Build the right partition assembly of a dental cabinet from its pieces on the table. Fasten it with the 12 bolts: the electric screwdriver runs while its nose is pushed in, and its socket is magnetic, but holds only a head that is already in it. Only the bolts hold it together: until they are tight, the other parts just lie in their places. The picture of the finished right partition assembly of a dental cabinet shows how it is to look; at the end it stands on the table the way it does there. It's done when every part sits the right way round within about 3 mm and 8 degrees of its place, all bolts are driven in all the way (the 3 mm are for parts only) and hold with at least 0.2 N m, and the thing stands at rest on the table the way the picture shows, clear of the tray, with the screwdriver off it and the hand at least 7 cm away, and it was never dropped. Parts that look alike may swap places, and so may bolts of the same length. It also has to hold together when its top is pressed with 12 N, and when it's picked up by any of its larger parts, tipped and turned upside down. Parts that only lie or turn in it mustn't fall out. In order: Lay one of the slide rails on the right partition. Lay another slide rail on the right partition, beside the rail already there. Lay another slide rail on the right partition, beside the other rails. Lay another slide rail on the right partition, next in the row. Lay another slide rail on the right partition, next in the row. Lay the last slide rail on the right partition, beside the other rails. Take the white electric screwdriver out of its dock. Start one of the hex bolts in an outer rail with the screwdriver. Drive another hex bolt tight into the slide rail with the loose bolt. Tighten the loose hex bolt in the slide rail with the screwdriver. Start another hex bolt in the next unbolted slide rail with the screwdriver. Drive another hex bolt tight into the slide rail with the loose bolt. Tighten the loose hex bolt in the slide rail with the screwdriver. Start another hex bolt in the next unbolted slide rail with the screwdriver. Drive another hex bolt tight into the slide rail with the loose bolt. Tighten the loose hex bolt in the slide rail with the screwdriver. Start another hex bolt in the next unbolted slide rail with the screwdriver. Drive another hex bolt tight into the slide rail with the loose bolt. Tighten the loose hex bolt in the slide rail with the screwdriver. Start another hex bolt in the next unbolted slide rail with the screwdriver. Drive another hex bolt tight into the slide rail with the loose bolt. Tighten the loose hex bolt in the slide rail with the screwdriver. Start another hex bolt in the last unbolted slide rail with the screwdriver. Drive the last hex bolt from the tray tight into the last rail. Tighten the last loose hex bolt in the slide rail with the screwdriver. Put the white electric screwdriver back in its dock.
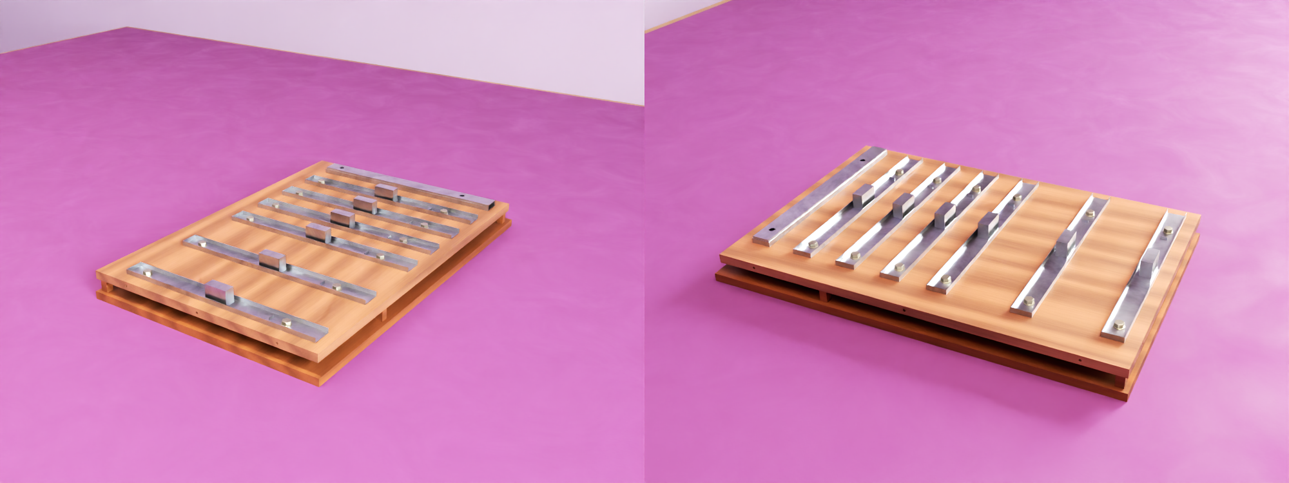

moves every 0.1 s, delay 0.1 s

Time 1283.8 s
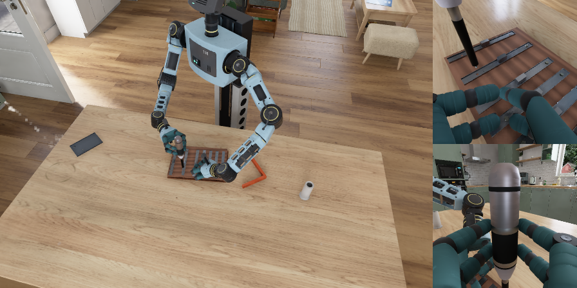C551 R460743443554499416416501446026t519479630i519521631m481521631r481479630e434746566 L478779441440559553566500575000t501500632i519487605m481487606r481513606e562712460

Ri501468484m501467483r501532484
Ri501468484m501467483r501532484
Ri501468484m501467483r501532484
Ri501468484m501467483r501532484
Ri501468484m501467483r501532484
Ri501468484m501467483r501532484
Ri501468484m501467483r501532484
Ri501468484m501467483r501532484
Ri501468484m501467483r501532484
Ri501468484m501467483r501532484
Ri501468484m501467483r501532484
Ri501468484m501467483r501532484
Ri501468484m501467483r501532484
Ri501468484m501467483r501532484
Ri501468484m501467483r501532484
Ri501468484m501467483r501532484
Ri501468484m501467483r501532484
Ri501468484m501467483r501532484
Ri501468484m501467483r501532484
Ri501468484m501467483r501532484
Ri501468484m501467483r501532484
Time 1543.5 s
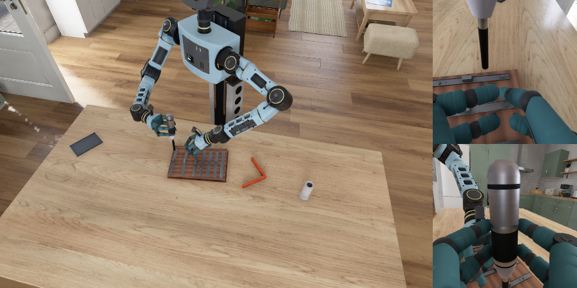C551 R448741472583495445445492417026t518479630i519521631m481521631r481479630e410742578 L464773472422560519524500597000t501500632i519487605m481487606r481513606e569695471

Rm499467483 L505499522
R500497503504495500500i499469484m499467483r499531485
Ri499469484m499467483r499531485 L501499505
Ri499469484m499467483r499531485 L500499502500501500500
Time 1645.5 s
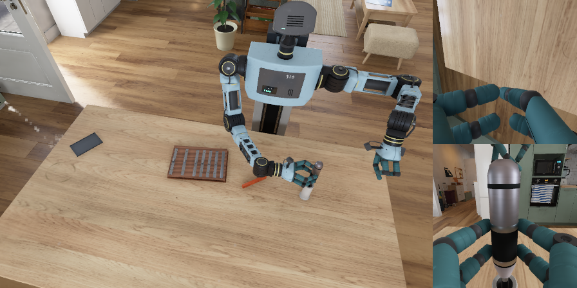C551 R604747409598500480480500402026t519478630i519520630m481520631r481478630e524751492 L655721388494588454511547588000t501500632i519487605m481487606r481513606e700688479

R499515502
R499512501
R500509501
R500505501500500501500
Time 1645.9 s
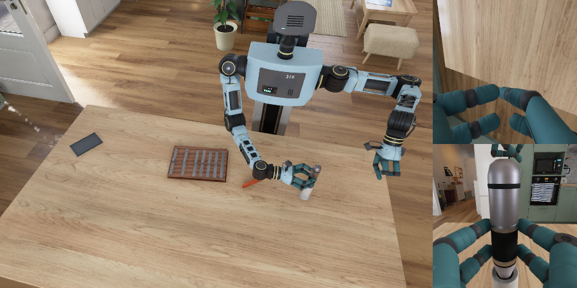C551 R604753409598500480480500402026t519479630i519520630m481520631r481478630e525751492 L655721388494588454511547588000t501500632i519487605m481487606r481513606e700688479

hold
R499500502
hold
hold
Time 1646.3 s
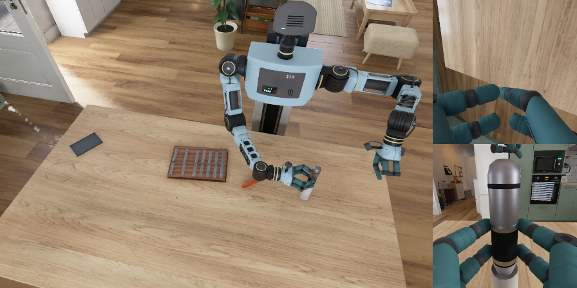C551 R604755409598501480480500402026t519479630i519520630m481520631r481478630e525751492 L655721388494588454511547588000t501500632i519487605m481487606r481513606e700688479

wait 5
R499500501t500511497i500482494m500482494r500519493
Rt500501500i500498500m500498500r500502500
Rt500498500i500502500m500502500r500498500
Rt500498500i500502500m500502500r500498500
hold
hold
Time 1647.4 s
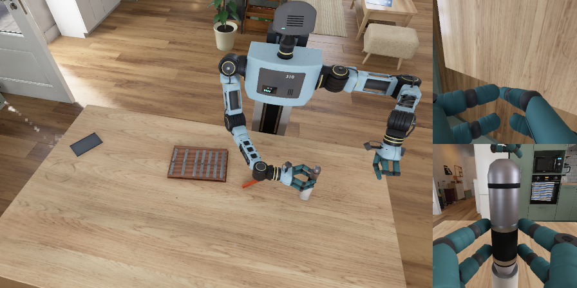C551 R604755409598501480480500402031t519476630i519523631m481523631r481476631e525751492 L655721388494588453511547588000t501500632i519487605m481487606r481513606e700688479

Rt500492500i500508500m500509500r500492500
Rt500491500i500509500
Rt500493500m500508500
hold
hold
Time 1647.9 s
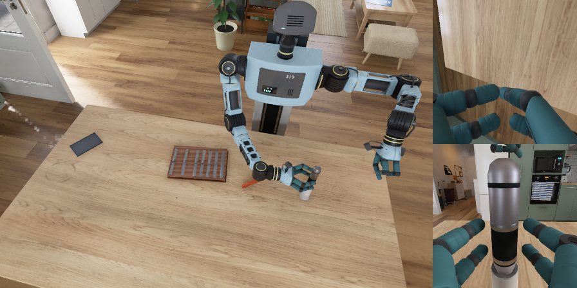C551 R604755409598501480480500402046t519468630i519531631m481531631r481469631e525751492 L655721388494588454511547588000t501500632i519487605m481487606r481513606e700688479

Rt500499501r500498501
Rt500491501i500509500m500509500r500491501
hold
Rr500493500
hold
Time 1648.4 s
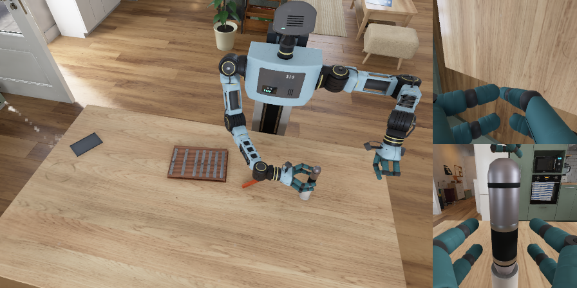C551 R604755409598501480480500402062t519460632i519539631m481539631r481461632e525751492 L655721388494588454511547588000t501500632i519487605m481487606r481513606e700688479

hold
hold
R495499502t500498500i500503500m500503500r500497500
R486499504
R473499507t500493500i500507500m500507500r500493500
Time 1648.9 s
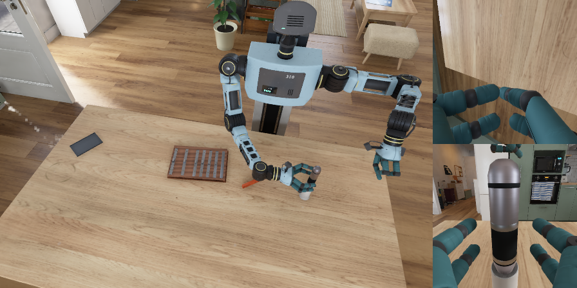C551 R603755409598501480480500402067t519458631i519541631m481542631r481458631e525751492 L655721388494588454511547588000t501500632i519487605m481487606r481513606e700688479

R460498509
R451494510e470506513
R448488511
R452484510
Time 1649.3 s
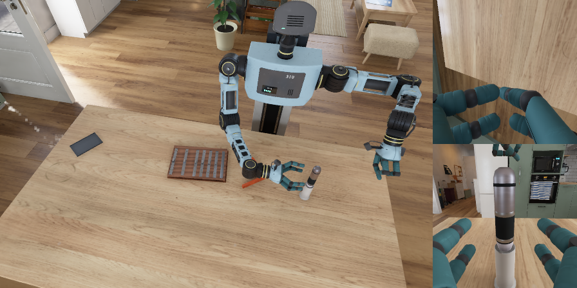C551 R591754412598501480480500402079t519452632i519547631m481547631r481453631e518753496 L655721388494588454511547588000t501500632i519487605m481487606r481513606e700688479

R460483509
R472486507
R484491504
hold
